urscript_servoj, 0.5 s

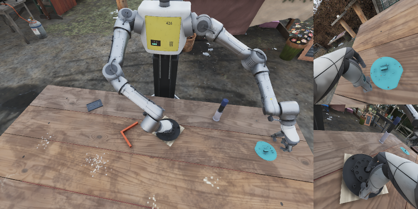R joints 69 14 -78 64 108 -67 -67, 578 74 30, -10 -12 -99, -51 86 -5, 27, tips 15 21 122, 17 81 124, 7 47 80, -11 44 71. L joints 15 66 -23 68 52 -41 32, 586 748 57, 0 0 -100, -88 -48 0, 19, tips 16 -26 123, 17 -75 124, 6 -47 80, -11 -44 71. Torso joints 761. Base. Camera 1037 129 870, -62 -12 -78, -17 99 -2
servoj([1.1975, 0.2511, -1.3580, 1.1109, 1.8874, -1.1669, -1.1609]) # right
rq_move(188) # right
set_thumb([0.015, 0.021, 0.122]) # right
set_index([0.017, 0.081, 0.124]) # right
set_middle([0.007, 0.047, 0.080]) # right
set_ring([-0.011, 0.044, 0.071]) # right
servoj([0.2631, 1.1533, -0.4098, 1.1930, 0.9047, -0.7221, 0.5624]) # left
rq_move(209) # left
set_thumb([0.016, -0.026, 0.123]) # left
set_index([0.017, -0.075, 0.124]) # left
set_middle([0.006, -0.047, 0.080]) # left
set_ring([-0.011, -0.044, 0.071]) # left
set_torso([0.761])
set_base([0.000, 0.000, 0.0000])

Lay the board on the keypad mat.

servoj([1.1849, 0.2667, -1.3124, 1.1071, 1.9298, -1.1903, -1.2040]) # right
set_thumb([0.015, 0.020, 0.122]) # right
set_middle([0.007, 0.047, 0.079]) # right
rq_move(210) # left
set_base([0.000, 0.000, -0.0001])
